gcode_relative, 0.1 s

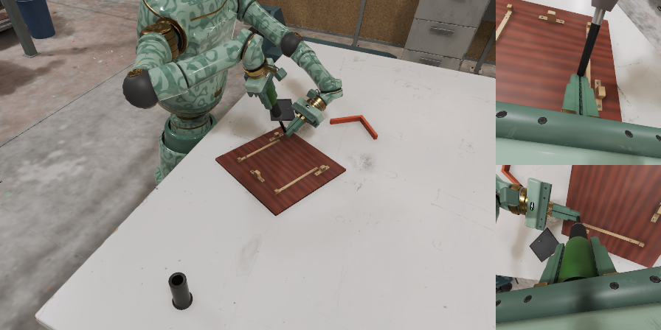R 474 -210 214, 21 35 -91, 3 -93 -36, 36. L 518 -139 57, -43 -73 -54, -86 51 1, 1. Base. Camera 815 -1074 792, -32 66 -68, 90 44 0

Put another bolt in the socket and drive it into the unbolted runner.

T1 G91 G1 X0.0 Y0.0 Z0.0 A0.0 B0.0 C0.0 S0.8
T2 G91 G1 X0.0 Y0.0 Z0.0 A0.0 B0.0 C0.0 S0.1
